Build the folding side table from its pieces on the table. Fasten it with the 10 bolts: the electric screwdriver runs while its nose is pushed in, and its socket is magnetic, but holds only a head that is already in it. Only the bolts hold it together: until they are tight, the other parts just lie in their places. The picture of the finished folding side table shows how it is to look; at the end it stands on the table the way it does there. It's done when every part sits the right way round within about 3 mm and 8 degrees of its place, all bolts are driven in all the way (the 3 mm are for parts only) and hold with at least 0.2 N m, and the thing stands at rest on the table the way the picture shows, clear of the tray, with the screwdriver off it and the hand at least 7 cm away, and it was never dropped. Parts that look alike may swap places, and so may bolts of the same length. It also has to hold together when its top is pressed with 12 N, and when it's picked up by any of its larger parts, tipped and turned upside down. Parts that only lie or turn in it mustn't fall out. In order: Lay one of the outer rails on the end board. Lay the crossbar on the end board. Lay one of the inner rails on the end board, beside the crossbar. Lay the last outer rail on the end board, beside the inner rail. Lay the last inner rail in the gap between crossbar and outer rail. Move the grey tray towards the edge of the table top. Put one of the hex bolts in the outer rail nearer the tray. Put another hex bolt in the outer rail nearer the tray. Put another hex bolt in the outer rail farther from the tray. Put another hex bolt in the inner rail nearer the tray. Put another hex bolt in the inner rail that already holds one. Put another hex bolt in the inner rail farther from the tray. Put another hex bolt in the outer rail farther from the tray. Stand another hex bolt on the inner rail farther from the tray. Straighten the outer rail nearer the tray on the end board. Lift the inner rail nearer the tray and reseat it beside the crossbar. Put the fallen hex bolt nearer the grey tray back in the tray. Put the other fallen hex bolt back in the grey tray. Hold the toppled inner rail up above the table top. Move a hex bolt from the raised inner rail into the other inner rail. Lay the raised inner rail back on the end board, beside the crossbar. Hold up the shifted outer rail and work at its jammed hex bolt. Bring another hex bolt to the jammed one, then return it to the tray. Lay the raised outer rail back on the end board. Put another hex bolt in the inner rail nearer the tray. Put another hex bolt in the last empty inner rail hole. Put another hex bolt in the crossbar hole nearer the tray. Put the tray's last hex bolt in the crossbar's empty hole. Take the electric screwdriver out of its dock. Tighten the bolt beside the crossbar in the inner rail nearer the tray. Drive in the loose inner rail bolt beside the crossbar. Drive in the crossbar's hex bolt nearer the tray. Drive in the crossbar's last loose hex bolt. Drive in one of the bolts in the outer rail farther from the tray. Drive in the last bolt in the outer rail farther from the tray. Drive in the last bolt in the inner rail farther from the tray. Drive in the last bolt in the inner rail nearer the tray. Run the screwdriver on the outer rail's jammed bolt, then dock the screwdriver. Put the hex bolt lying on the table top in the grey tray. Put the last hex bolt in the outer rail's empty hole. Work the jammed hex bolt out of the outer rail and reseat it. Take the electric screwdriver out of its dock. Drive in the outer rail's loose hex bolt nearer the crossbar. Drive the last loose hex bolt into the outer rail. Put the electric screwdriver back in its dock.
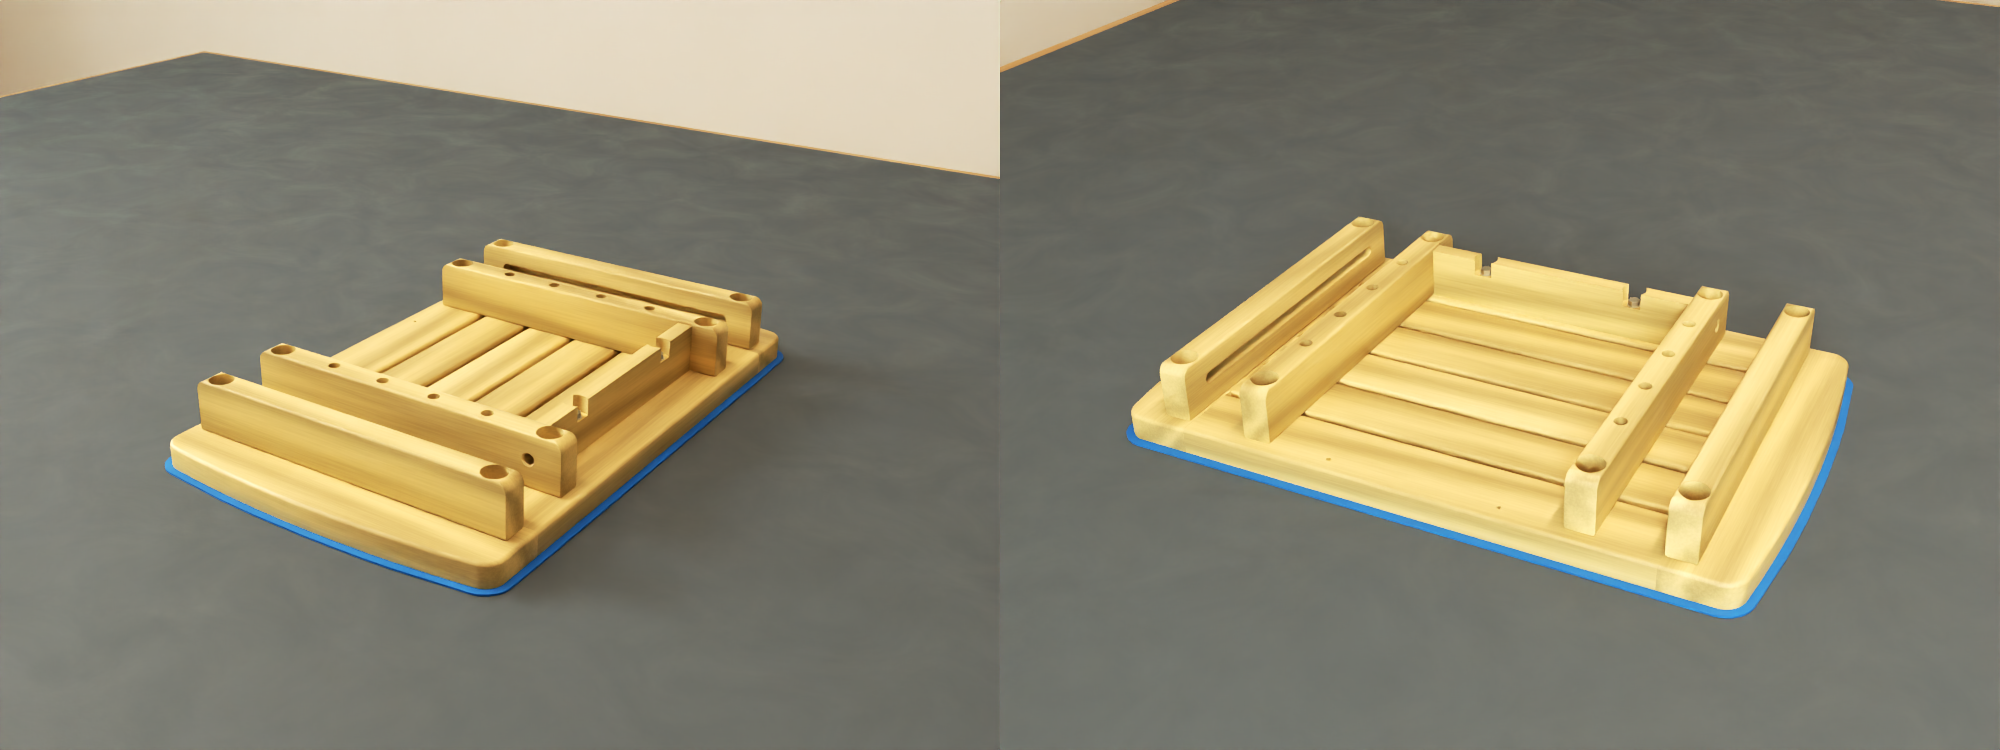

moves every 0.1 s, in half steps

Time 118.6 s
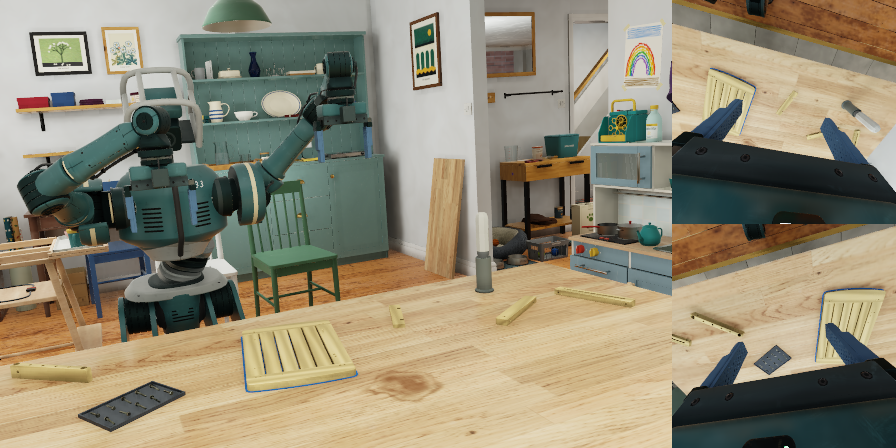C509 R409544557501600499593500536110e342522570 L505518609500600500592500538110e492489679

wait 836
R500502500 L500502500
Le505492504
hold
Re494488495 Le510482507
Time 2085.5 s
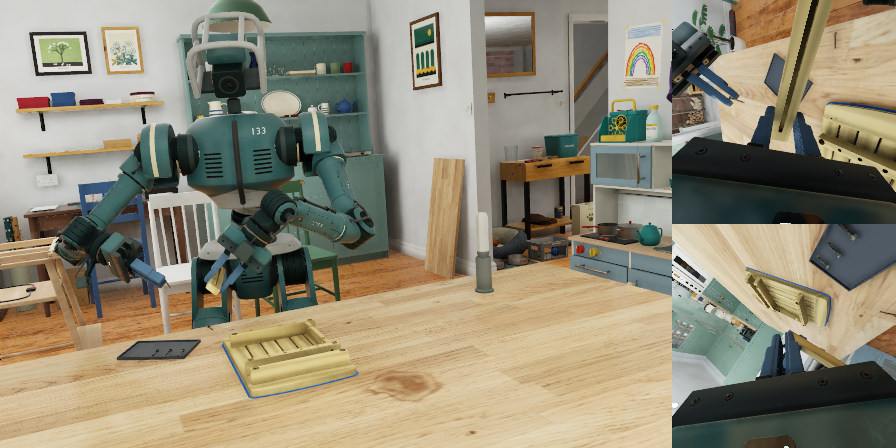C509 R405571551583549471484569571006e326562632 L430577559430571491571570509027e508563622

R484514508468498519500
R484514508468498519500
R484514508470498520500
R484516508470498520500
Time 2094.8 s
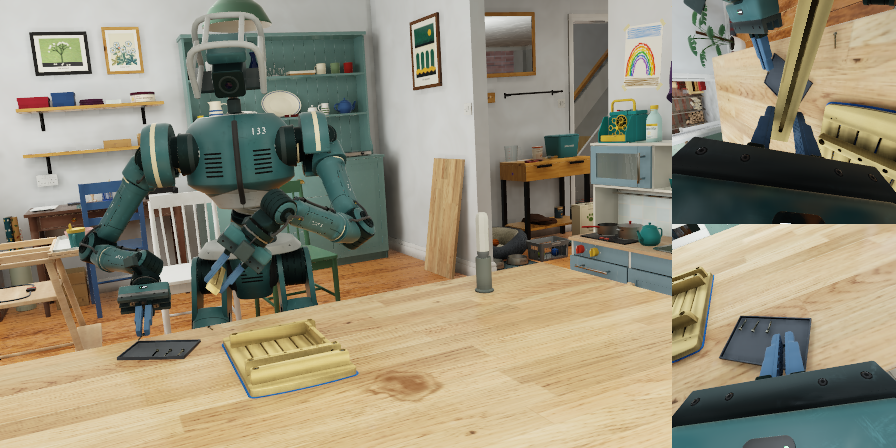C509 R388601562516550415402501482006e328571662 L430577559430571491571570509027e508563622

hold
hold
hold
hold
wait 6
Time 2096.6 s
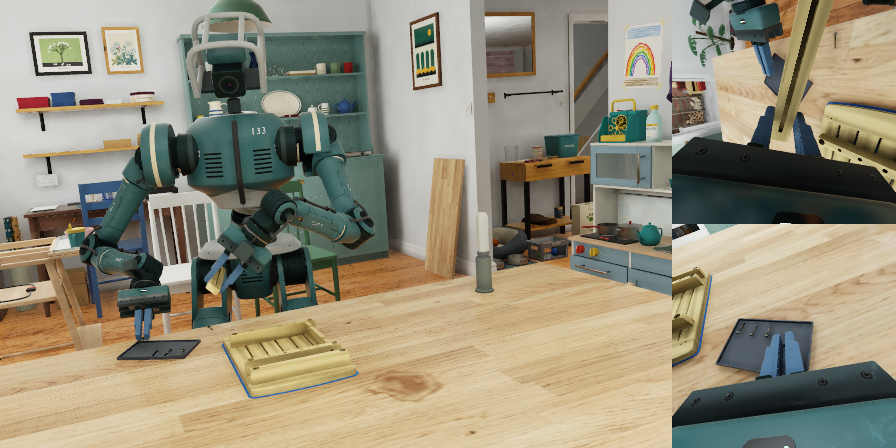C509 R389602559516550415402501482006e329572660 L430577559430571491571570509027e508563622

R503504490
R502504491
R502504491
R503504490
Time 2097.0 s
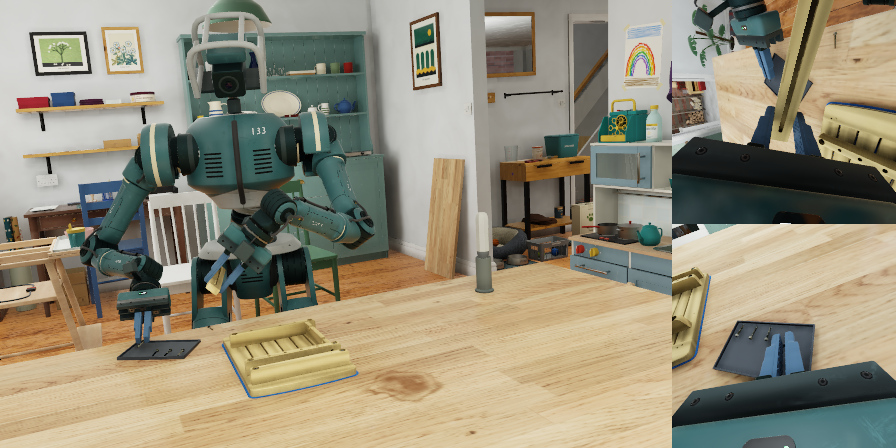C509 R390603556516550415402501482006e330573658 L430577559430571491571570509027e508563622

R501506488
R500506490
R502506491
R502508491e508506499
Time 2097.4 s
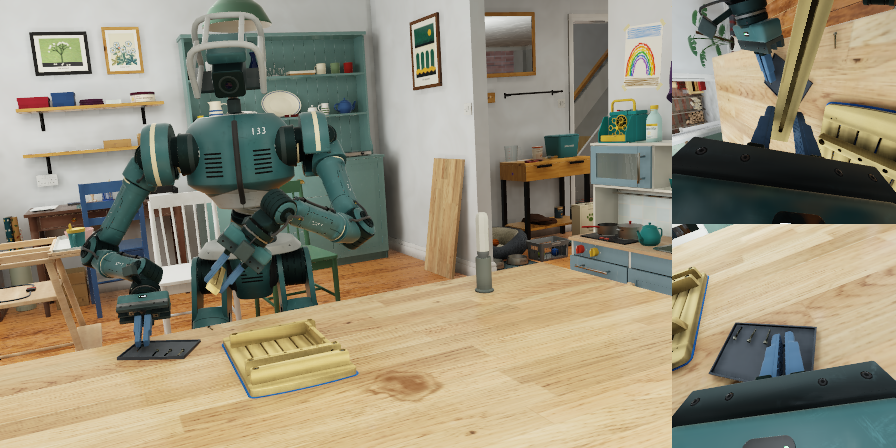C509 R390605554516550415402501482006e331573657 L430577559430571491571570509027e508563622

R500510493
R500508497
R498506499
R500506500
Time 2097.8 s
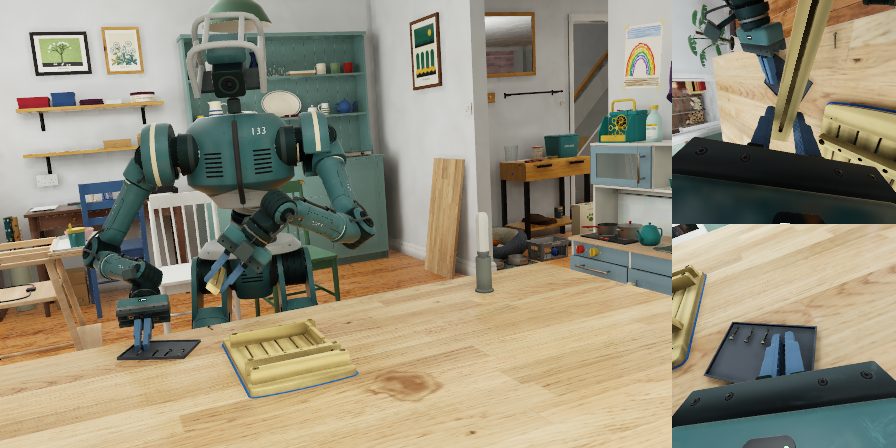C509 R390606553516550415402501482006e332574657 L430577559430571491571570509027e508563622

R501504498
R500504500
R500506500501498498500
hold
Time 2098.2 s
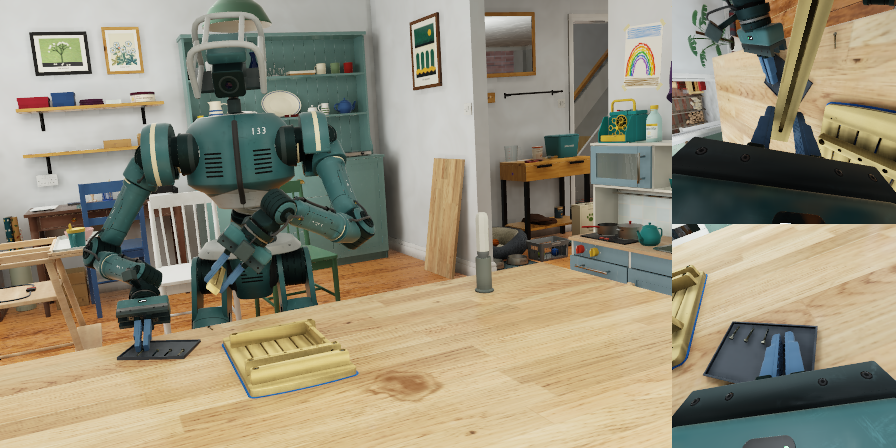C509 R390607553517550415402501481006e332574657 L430577559430571491571570509027e508563622

R500500500500500500500
hold
hold
hold
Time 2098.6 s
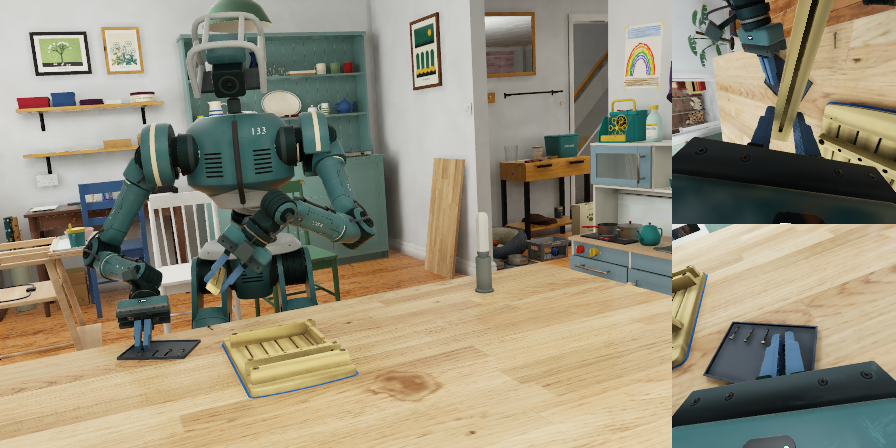C509 R390607553517550415402501481006e332574657 L430577559430571491571570509027e508563622

hold
hold
hold
hold
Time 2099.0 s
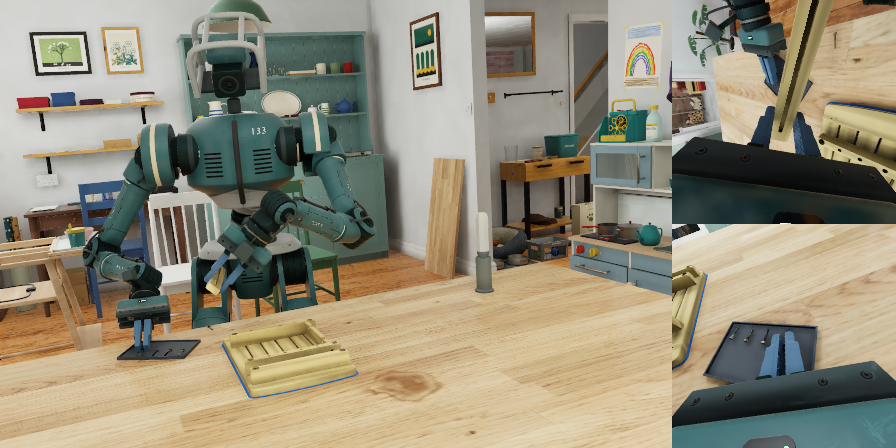C509 R390607553517550415402501481006e332574657 L430577559430571491571570509027e508563622

hold
hold
hold
R500500500500500500515
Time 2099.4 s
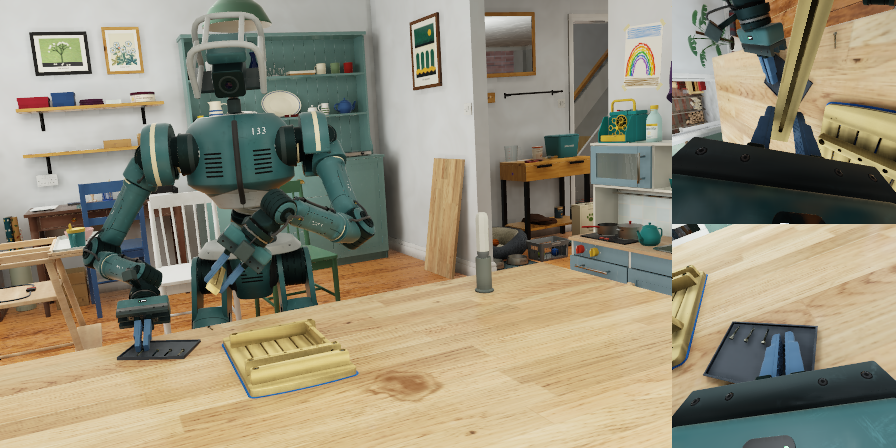C509 R390607553517550415402501481006e332574657 L430577559430571491571570509027e508563622

R500500500503500500505
hold
R500500500500500500500
hold
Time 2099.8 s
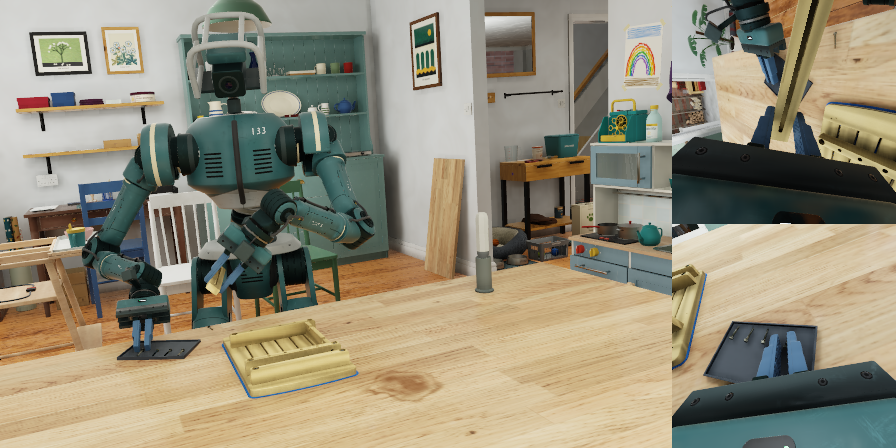C509 R390607553517551415402501481011e332574656 L430577559430571491571570509027e508563622

hold
hold
hold
hold
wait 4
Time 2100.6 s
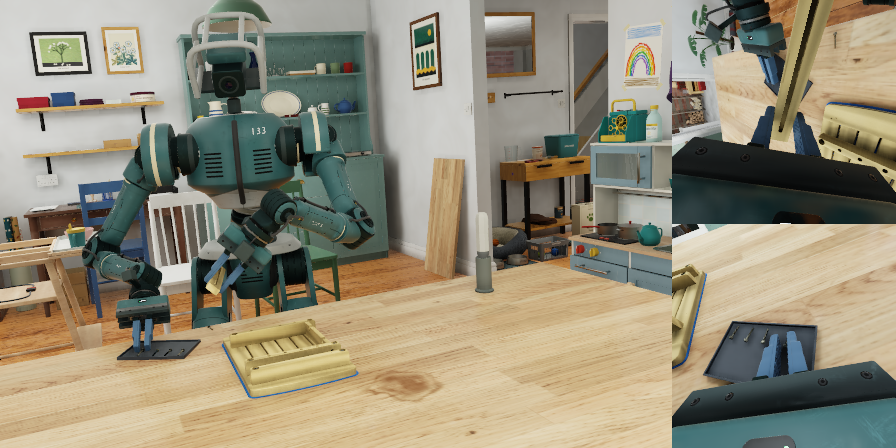C509 R390607553517551415402501482011e332574657 L430577559430571491571570509027e508563622

hold
R500496500
R500490500
R499486504
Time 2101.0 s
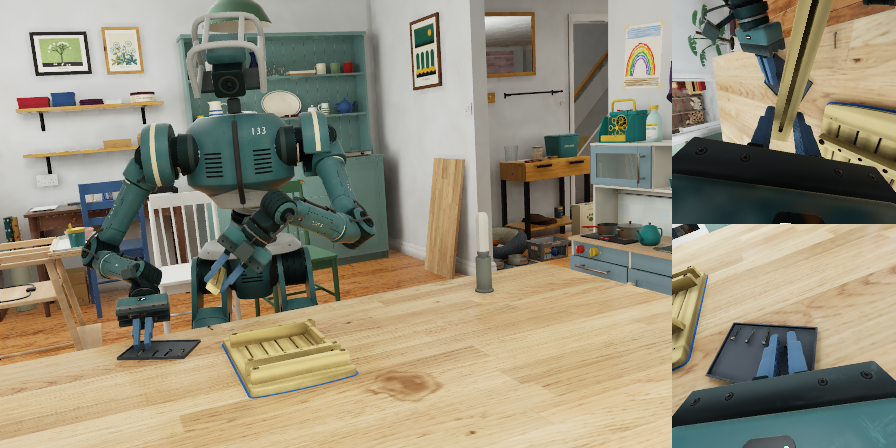C509 R390605553517550415402501481011e332574656 L430577559430571491571570509027e508563622

R496486512
R493484522
R494482531
R495484536
